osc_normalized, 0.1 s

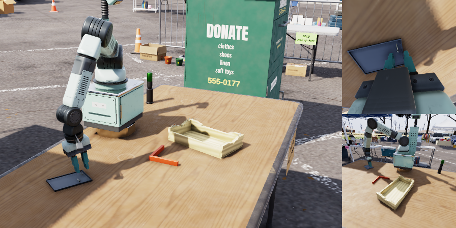R 126 -467 41, 8 13 -99, 52 84 15, 28. Camera 987 -1631 770, -37 87 -34, 92 39 2

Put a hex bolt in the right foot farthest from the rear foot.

[0.000, 0.003, -0.011, 0.000, 0.000, 0.000, 0.78]
